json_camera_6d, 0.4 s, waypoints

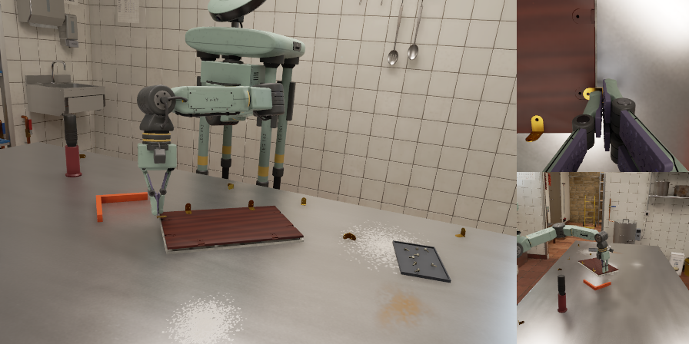R -237 81 895, -2 99 13, -94 2 -33, 0. Base. Camera 403, 8 -95 -29
{"arm": {"position": [-0.237, 0.081, 0.895], "rotation": [0.329, 0.130, -0.935, -0.944, 0.019, -0.329], "gripper": 0.000}, "base": [0.000, 0.000, 0.000]}

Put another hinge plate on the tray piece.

{"arm": {"position": [-0.234, 0.084, 0.899], "rotation": [0.328, 0.131, -0.936, -0.944, 0.019, -0.328], "gripper": 0.000}, "base": [0.000, 0.000, 0.000]}
